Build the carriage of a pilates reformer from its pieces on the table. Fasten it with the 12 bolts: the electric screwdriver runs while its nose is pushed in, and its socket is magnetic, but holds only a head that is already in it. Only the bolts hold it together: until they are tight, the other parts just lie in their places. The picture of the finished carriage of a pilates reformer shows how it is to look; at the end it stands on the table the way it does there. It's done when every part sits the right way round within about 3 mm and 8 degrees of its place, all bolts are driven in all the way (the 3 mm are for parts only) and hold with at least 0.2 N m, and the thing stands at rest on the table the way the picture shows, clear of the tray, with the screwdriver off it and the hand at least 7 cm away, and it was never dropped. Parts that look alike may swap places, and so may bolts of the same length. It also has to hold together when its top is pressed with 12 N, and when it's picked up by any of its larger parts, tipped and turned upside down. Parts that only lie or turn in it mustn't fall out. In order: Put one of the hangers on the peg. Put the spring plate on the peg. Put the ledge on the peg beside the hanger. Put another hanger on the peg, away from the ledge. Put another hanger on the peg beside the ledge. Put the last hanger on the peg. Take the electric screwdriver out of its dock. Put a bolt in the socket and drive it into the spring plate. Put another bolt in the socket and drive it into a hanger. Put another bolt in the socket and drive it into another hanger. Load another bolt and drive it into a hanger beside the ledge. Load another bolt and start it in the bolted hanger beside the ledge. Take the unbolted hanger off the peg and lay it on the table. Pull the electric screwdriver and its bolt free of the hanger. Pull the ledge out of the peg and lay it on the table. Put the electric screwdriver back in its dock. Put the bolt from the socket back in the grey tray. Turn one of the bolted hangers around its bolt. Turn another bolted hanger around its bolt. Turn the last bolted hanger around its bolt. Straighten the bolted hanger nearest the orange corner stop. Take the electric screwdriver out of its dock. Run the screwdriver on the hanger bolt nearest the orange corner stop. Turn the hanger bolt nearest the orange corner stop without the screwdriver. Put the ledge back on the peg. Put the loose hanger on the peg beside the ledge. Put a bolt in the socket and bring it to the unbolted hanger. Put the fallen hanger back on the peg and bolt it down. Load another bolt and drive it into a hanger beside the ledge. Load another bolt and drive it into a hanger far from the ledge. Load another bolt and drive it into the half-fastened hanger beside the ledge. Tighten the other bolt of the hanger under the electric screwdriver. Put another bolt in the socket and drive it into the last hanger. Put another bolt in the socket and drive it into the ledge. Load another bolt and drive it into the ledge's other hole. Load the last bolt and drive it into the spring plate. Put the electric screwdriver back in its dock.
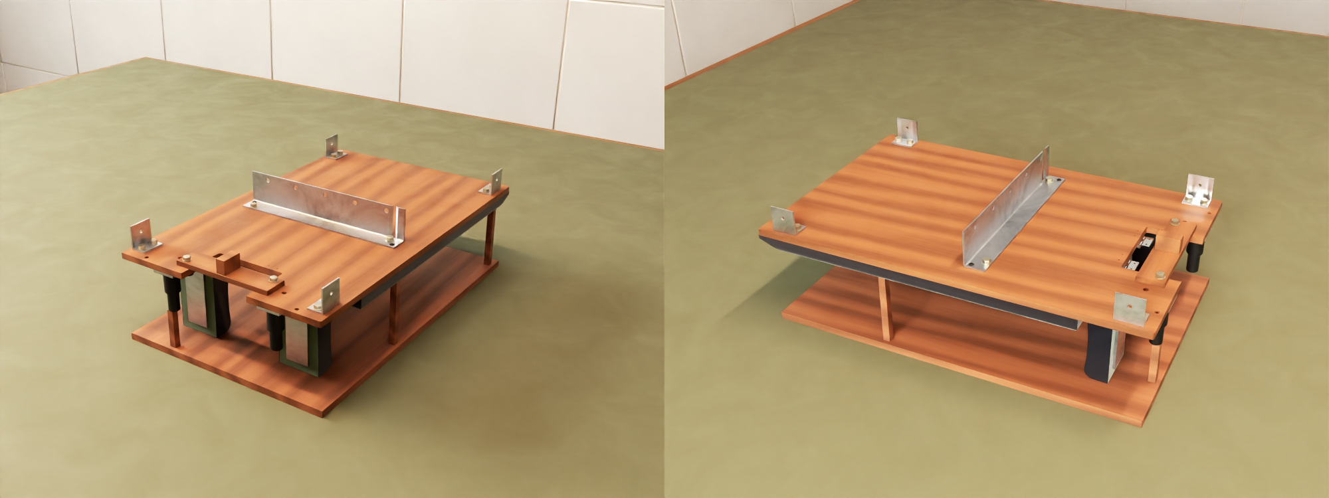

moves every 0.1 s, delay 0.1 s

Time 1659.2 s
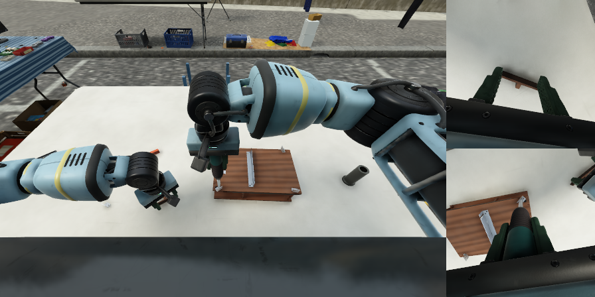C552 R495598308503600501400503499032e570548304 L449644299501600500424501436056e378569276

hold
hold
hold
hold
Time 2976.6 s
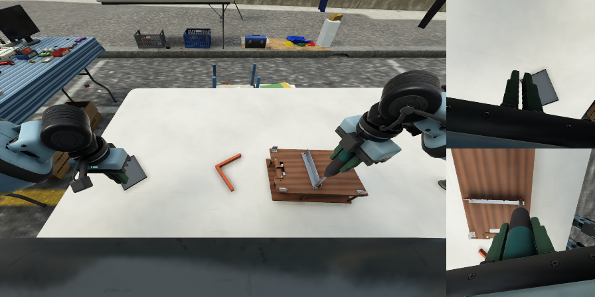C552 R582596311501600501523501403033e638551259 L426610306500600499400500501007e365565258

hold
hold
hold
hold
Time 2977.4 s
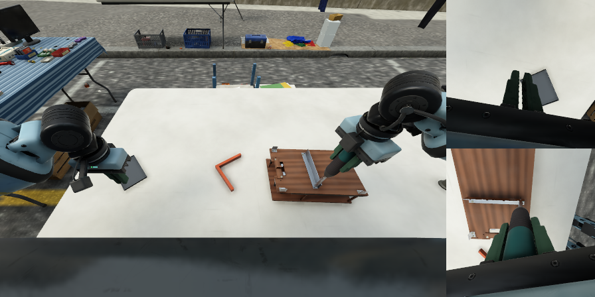C552 R582596311501600501523501403033e638551259 L426610306500600499400500501007e365565258

hold
hold
hold
hold
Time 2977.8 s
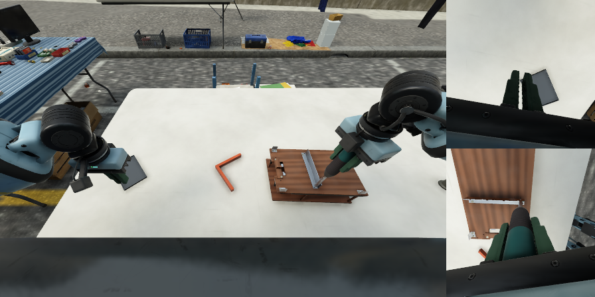C552 R582596311501600501523501403033e638552259 L426610306500600499400500501007e365565258

hold
R500500500
R500505500
R500511500
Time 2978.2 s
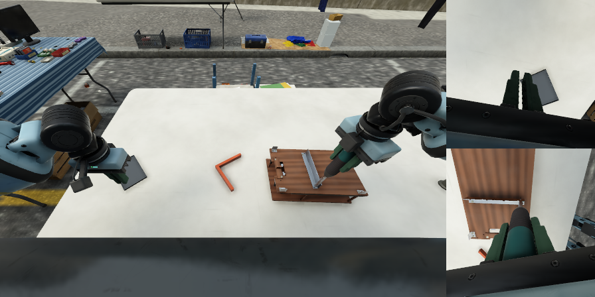C552 R582597312501600501523501403033e638552260 L426610306500600500400500501007e365565259

R500511500
R500506500
hold
hold
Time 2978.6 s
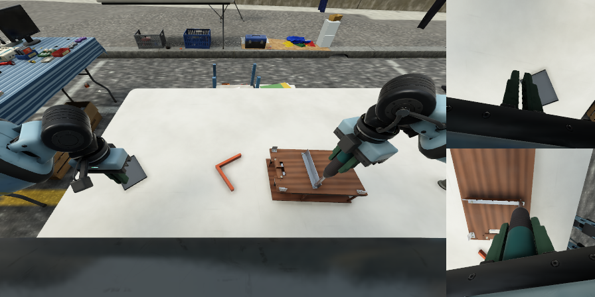C552 R583598312501600501523501403033e638552260 L426610306500600499400500501007e366565259

hold
R500504499499501500500
R500501499
R500498499
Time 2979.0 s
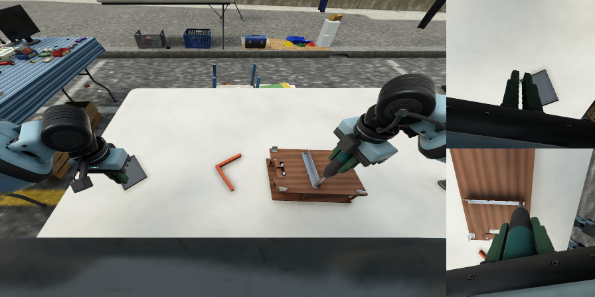C552 R582597312501600501522501403033e638552260 L426610306500600499400500501007e366565259

hold
R500503499
hold
hold
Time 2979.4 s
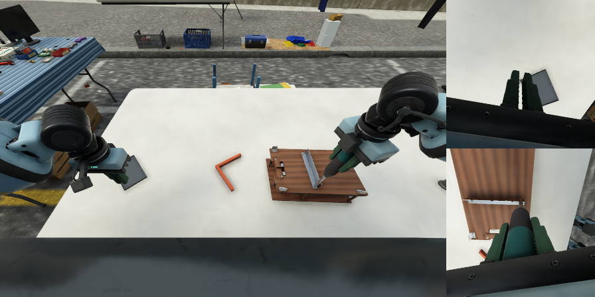C552 R582597312501600501522501403033e638552260 L426610306500600500400500501007e365565259

hold
hold
Re498517500
hold
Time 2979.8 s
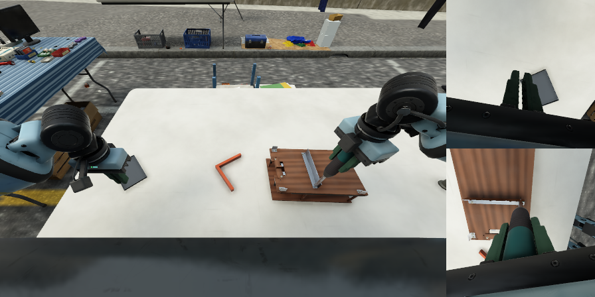C552 R582597312501600501522501402033e638554260 L426610306500600499400500501007e365565259

R500501499
R500497499
hold
hold
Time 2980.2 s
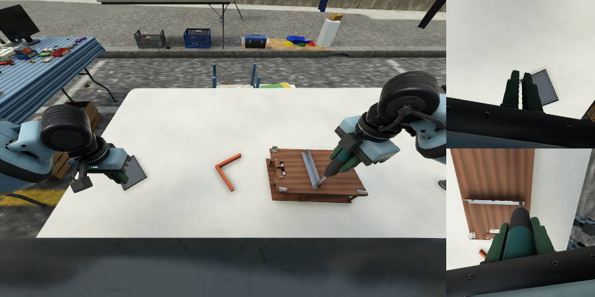C552 R582597312501600501522501403033e637556260 L426610306500600499400500501007e365565258

hold
hold
R500500500
hold
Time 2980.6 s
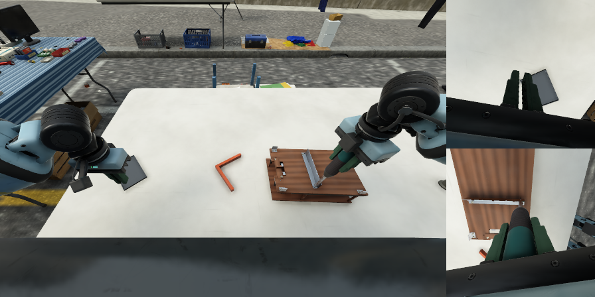C552 R582597312501600501522501402033e637556260 L426610306500600500400500501007e365565258

hold
hold
R500500499
hold
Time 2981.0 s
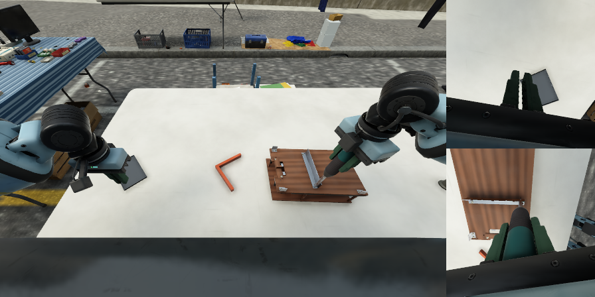C552 R582597312501600501522501403033e637556260 L426610306500600500400500501007e365565258

hold
hold
hold
Re498512500
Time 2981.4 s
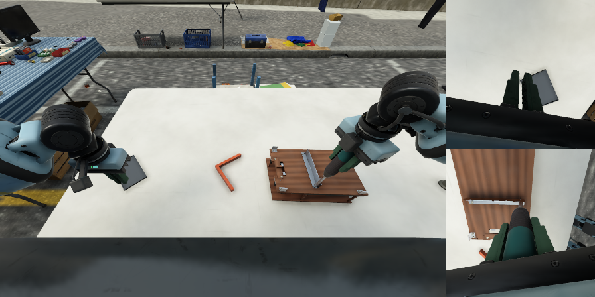C552 R582597312501600501522501402033e637556260 L426610306500600499400500501007e365565258

hold
R500500500
R500500500499501500500
R500500500
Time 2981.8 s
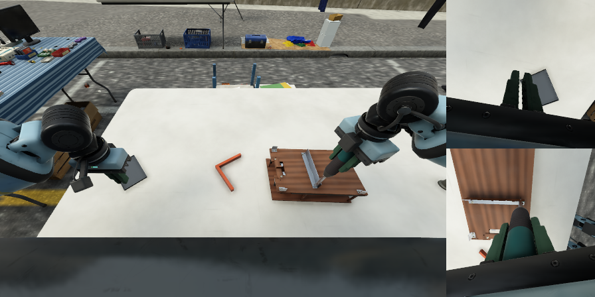C552 R582597312501600501522501402033e636559260 L426610306500600499400500501007e365565259

hold
hold
R500502500
R500507500
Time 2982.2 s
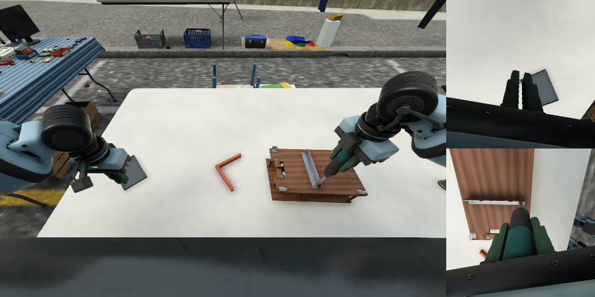C552 R582597312501600501521500402033e636559260 L426610306500600500400500501007e365565259

R500508500
R500501500500501500500
R500497499
R500498499
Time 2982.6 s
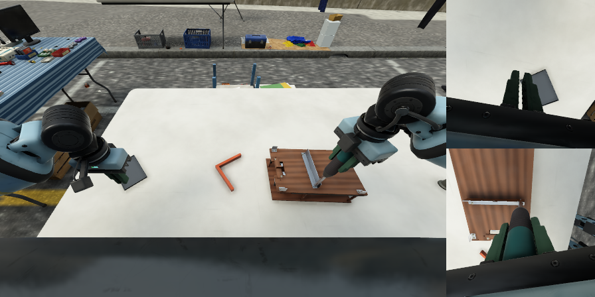C552 R582597312501600501521501402033e637559260 L426610306500600499400500501007e366565259

hold
hold
R500500500
hold
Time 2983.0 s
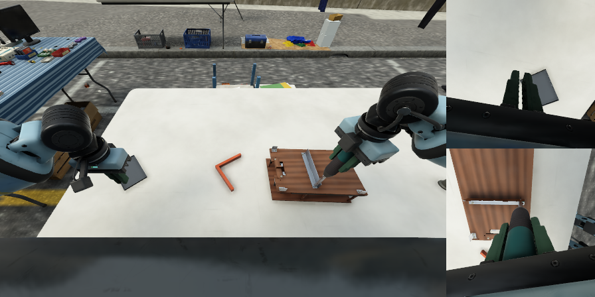C552 R582597312501600501520501402033e637559260 L426610306500600500400500501007e365565259

hold
hold
hold
R501500500
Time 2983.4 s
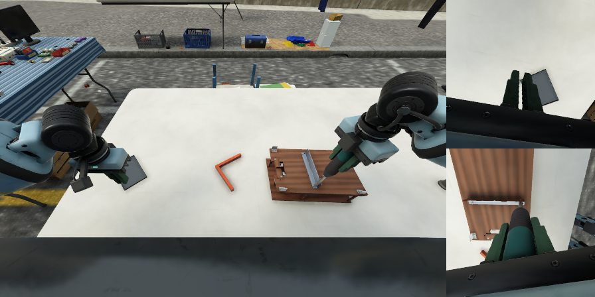C552 R582597312501600501520501402033e636559260 L426610306500600500400500501007e365565259

R501502500
R501507500
R500507500500501500500
R500500500
